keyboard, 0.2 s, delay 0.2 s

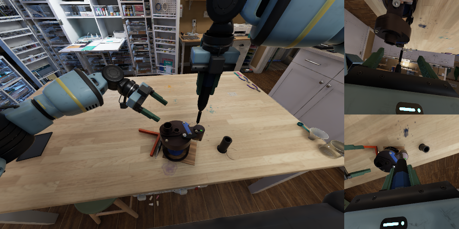R 107 207 318, 0 100 0, 100 0 -1, 32. L -47 318 344, 80 56 -21, 25 0 97, 90. Base. Head -6 45. Camera 541, 0 71 71, 100 0 0

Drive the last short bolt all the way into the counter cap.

R> f2 x31
